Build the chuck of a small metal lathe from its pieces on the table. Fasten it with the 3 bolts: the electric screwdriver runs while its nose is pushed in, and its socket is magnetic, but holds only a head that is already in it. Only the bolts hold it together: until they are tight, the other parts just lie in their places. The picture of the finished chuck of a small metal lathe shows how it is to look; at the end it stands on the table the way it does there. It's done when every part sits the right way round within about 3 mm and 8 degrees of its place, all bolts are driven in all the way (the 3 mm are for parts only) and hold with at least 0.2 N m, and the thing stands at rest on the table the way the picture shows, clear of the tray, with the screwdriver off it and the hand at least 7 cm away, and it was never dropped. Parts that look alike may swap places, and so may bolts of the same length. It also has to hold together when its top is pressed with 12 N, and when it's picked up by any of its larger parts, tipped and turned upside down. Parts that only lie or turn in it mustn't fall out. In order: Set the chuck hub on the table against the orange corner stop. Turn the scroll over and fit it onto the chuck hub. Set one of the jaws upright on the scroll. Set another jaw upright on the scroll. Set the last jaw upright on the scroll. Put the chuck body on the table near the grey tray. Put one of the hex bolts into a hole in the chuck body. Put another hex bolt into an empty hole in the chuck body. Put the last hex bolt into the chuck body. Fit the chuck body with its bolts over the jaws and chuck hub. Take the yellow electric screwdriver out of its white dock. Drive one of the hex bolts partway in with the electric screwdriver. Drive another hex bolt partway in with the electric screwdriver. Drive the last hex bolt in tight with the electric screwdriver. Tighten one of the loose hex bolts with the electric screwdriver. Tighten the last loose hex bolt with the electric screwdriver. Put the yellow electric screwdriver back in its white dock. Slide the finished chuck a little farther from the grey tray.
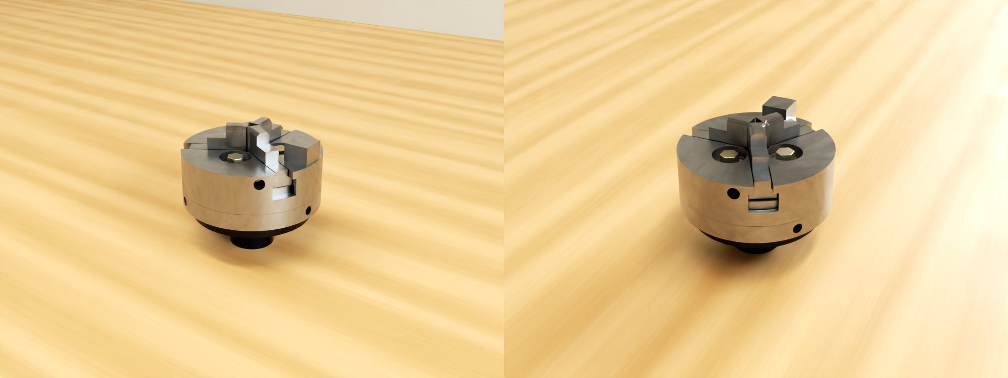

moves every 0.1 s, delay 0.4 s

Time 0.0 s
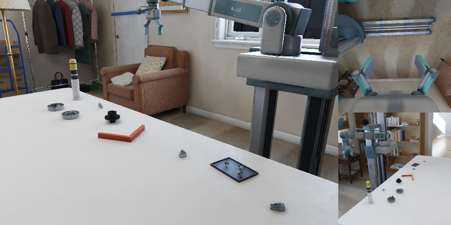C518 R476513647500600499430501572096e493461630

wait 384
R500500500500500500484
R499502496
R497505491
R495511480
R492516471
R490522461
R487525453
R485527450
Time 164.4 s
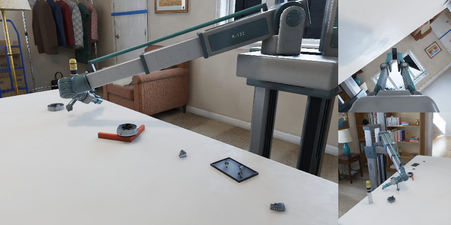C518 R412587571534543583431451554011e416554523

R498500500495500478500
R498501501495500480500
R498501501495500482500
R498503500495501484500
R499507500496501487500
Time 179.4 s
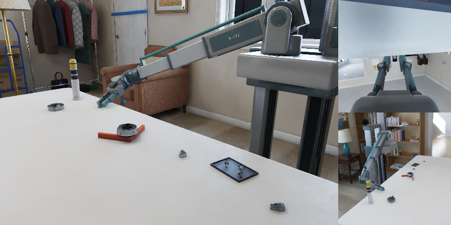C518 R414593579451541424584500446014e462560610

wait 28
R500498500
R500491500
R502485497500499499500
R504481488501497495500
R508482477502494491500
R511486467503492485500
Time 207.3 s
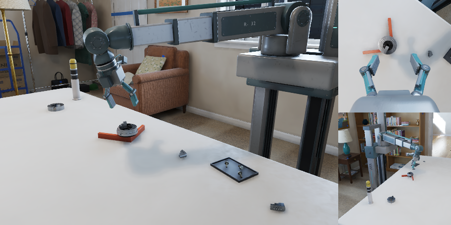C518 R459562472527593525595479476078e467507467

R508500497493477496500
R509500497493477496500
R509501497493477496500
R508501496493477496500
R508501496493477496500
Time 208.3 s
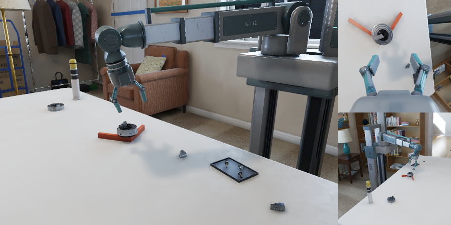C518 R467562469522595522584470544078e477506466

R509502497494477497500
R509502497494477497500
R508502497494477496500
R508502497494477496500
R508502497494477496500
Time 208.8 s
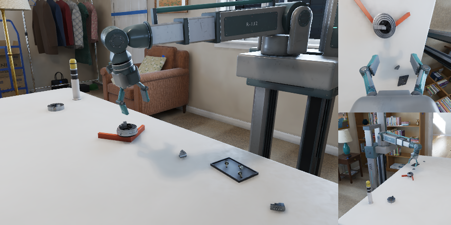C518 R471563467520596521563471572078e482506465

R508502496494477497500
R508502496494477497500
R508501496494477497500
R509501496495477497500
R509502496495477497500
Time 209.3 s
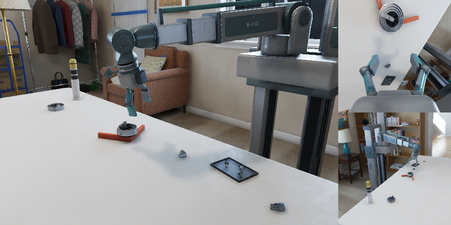C518 R474564466519596519537475590078e486507465

R509502495495477497500
R509502495495477497500
R509502495495476497500
R509502496495476497500
R509503496495476497500
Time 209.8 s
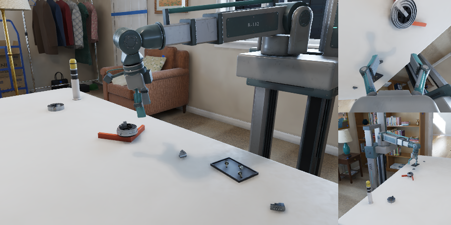C518 R478565464517597517504482598078e491507465

R509503496495477497500
R508503496495477497500
R508502497495477498500
R508502497495476498500
R509502498496476498500
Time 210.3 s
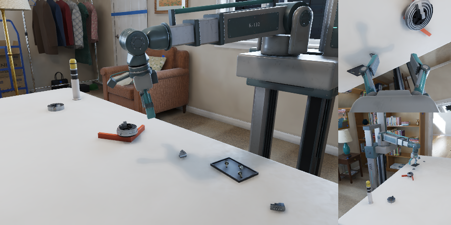C518 R482566462515598516469489595078e495507464

R509503497496476498500
R509504497496477498500
R509504497496477498500
R509504497496477497500
R508503497496476497500
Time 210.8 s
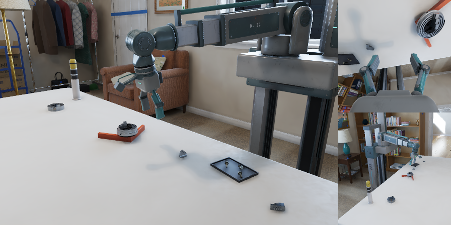C518 R486567461513598514439497579078e500508464

R508503496496476498500
R509503496496476498500
R510503496496476498500
R509503497496476498500
R508502497496476498500
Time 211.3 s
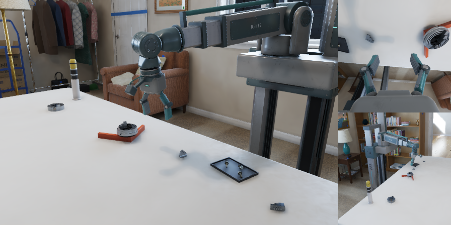C518 R490568460512599512414504550078e504509464

R508502497496477499500
R508502496496477499500
R508503496497476499500
R508504496497476498500
R507504496497476498500
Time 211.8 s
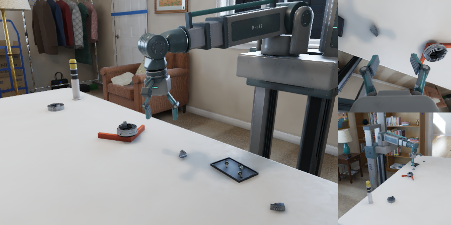C518 R493569459510599511403508521078e508509464

R508504496497476499500
R508503496497476499500
R509503497497476499500
R509504497497476499500
R509504496497476499500
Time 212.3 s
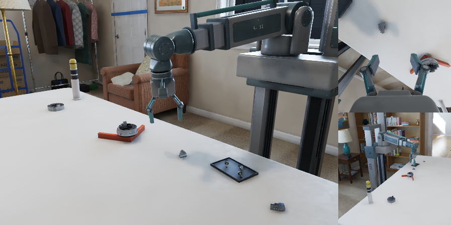C518 R496571457509599509402510486078e512510463

R509504495497476499500
R508504495497476499500
R508504496497476499500
R508504497497477499500
R509504497497477500500
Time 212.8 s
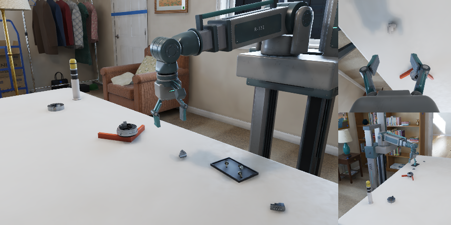C518 R500572456507599508413510452078e517511463

R509504497497476500500
R509505497498476500500
R508506497498476500500
R509506497498476500500
R509506497498476499500
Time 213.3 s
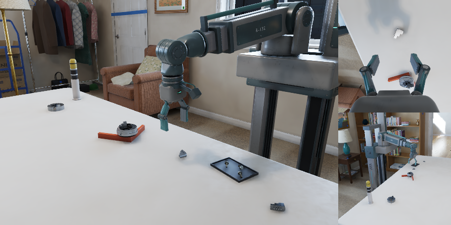C518 R504574455505600506437508423078e521513463

R510506497498476500500
R509507496498476500500
R509508496498476500500
R508509496498477500500
R506507497498483500500
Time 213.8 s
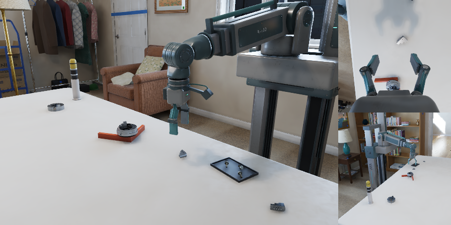C518 R507576453504600505464506407078e525514463

hold
hold
hold
hold
hold
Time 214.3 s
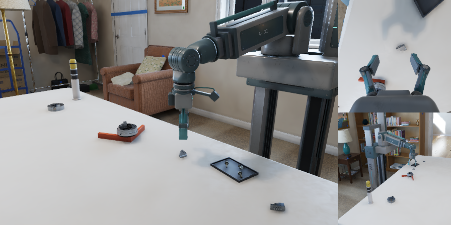C518 R510579452503600503493503400078e529517463

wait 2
R501501499500497500500
R504505498500490500500
R508511498499482500500
R510517498499478501500
R510520498498477501500
R509519497498478501500
R508517498498481500500
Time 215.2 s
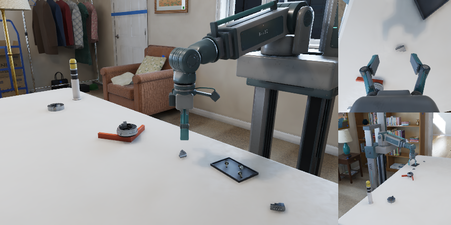C518 R510580452502600503499503400078e530518463

R506513499499485500500
R503509499500490500500
hold
hold
hold
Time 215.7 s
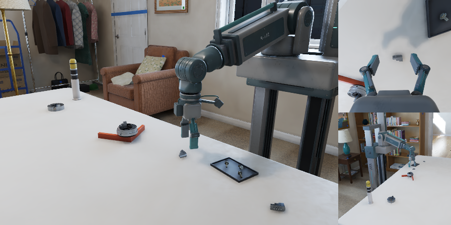C518 R514588451501600501529501404078e533524464

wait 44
R500498500500500500469
R500493500
R499484500500500499500
R497473498501500497500
R494462497502500496500
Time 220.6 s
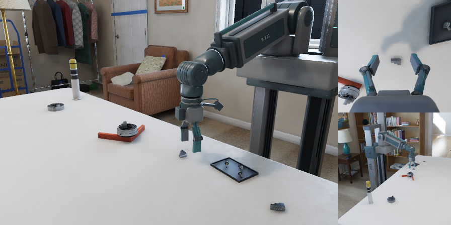C518 R514589450501600501536501407078e533524463

R493452496503501494500
R492449497504501491500
R489453496505501487500
R486466495507500483500
R485487494507500480500
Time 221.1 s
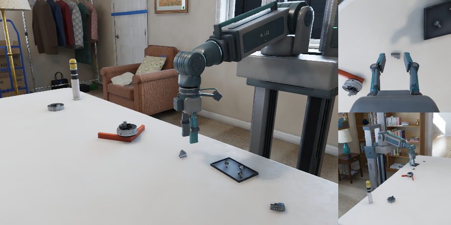C518 R513578450504600503536501407047e531515462

R487509495507499480500
R490531496506500483500
R492543496504500487500
R493546497503500491500
R495541498
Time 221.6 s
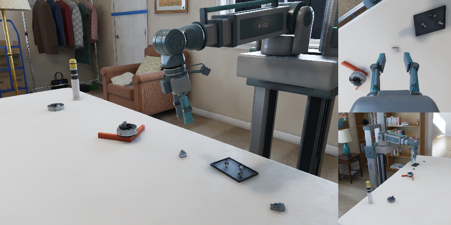C518 R508566448527596511535501406047e514508455

R497531498
R499521498500500499500
R500511499
hold
hold
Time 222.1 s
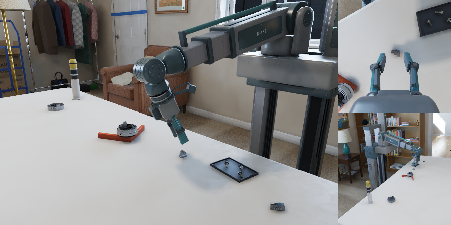C518 R505584446539591515536500407047e504525451

hold
hold
hold
hold
hold
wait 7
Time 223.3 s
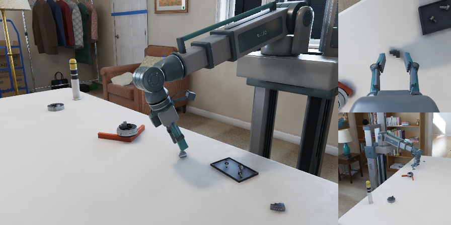C518 R505586446540590515536500407047e503527450

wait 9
R500502500
R500507500
R501512500500501500500
R502516500
R502517501500502500500
R501514501
R501511501
hold
hold
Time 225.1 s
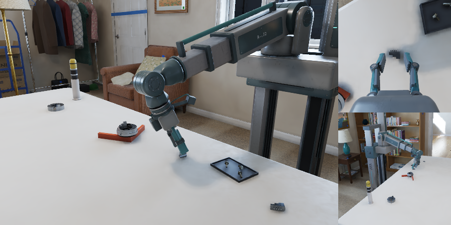C518 R506590446540590515535500406047e504531450

hold
R500500500500500500478
hold
hold
hold
hold
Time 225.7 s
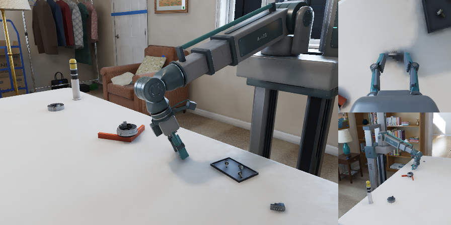C518 R506593447540590515534500406047e504534451

hold
hold
R500500500500500500490
hold
hold
hold
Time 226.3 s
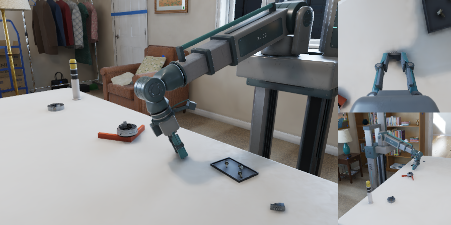C518 R506593447540590515534500406031e504534451

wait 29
R500498500
R500492500501500500500
R500486500503501501500
R500484499507504502500
R501486498512507504500
R501489498516509506500
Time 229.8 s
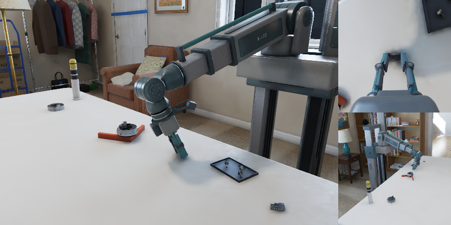C518 R506593447540590515534500406030e504533451

R501492499519510507500
R501494500519511508500
R501496500519512509500
R502496499519512510500
R502496499518511511500
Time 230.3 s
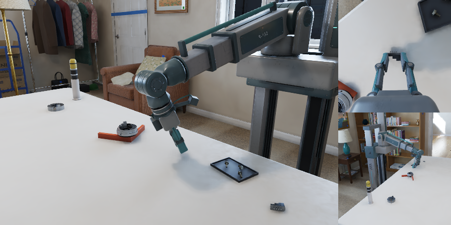C518 R506587446536589526524518405030e506529445

R502497499518510512500
R501498499517510513500
R501498499517510514500
R501498499516510515500
R501498499516510516500
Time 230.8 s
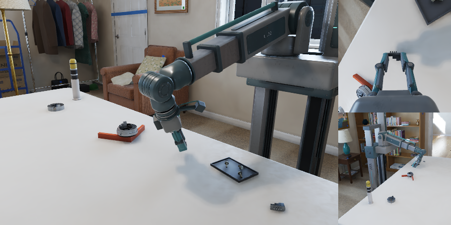C518 R507585446530585543506543410030e509530436

R501499499515510516500
R501499499514509517500
R501500500514508517500
R501500500513508518500
R500501500513508519500
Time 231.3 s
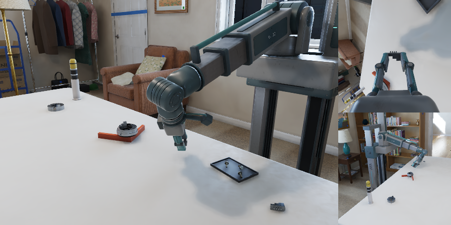C518 R508584446521578559482562424030e514533427

R500501499512507520500
R501501499511507520500
R501500499510506521500
R501501499510506521500
R501501499509505522500
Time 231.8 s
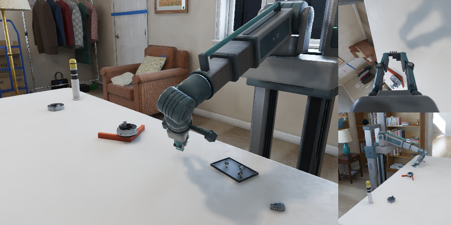C518 R508584445509569571457567440030e520538421

R500501498509505522500
R500501498508504522500
R500502498507504522500
R501503498507504522500
R501504498506503523500
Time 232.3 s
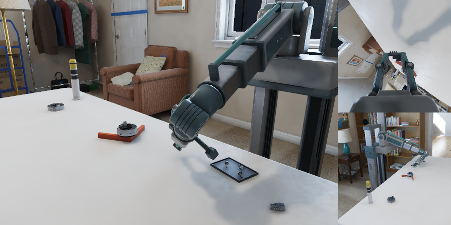C518 R509585445495558581430556456030e526543416

R501504498505502523500
R501504498504501523500
R501504499503501523500
R501504499503501521500
R501506500503500520500
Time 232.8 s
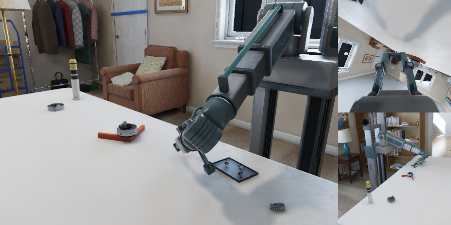C518 R509586444483547587414537464030e532551412

R501507500502500517500
R501510500501500513500
R500511500500500508500
R500509500
hold
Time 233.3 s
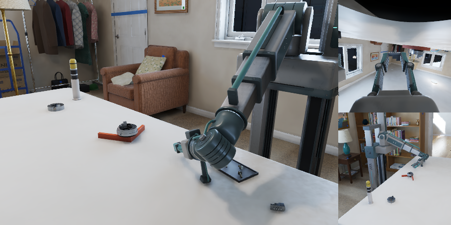C518 R509588443471535589407510466030e538558411

hold
hold
hold
hold
hold
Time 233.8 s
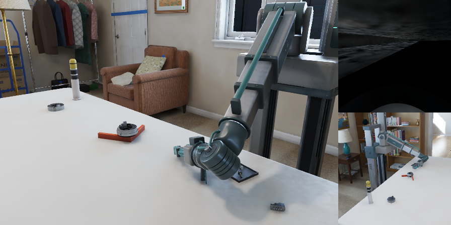C518 R510591444468532589406501466030e539562411

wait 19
R500502500
R500504500
R500506499
R501506499
hold
R500502499
hold
hold
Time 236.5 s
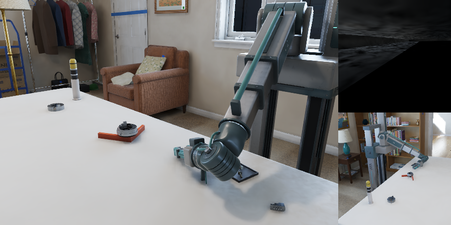C518 R510593444468532589406501466030e539563411

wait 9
R500501500500499500514
hold
hold
hold
R500499500
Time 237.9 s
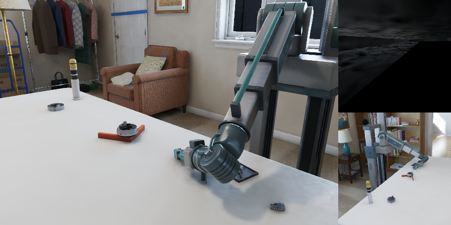C518 R510593443468532589406502466030e539564410

R501496498
R502491495500501500478
R503483494
R503476496499501501500
R501467498495503502500
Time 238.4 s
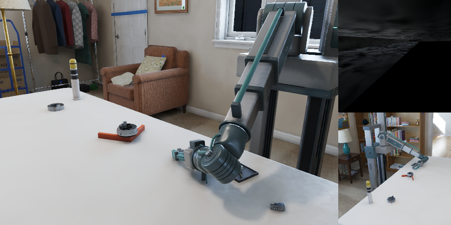C518 R510594443467532589406502465045e539564410

R499460500490505503500
R498461502485508505500
R499469503482510506500
R499479504481512507500
R499486504481513507500
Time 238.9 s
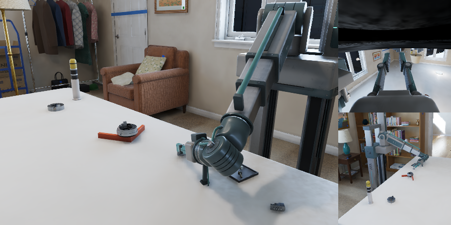C518 R511585441469534589406499467023e539552410

R499490503481513507500
R500493503482514507500
R500494502482514507500
R500496503482515507500
R500496503482515507500
